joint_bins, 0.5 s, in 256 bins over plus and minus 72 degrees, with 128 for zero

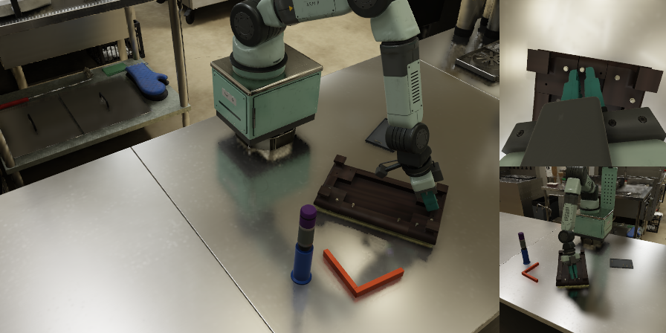R joints -13 58 -4 101 95 19 -130, 538 129 52, 30 34 -89, 76 -65 1, 11. Camera 972 -709 882, -63 42 -65, 56 83 0

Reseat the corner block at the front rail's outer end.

125 118 122 136 109 128 147 43
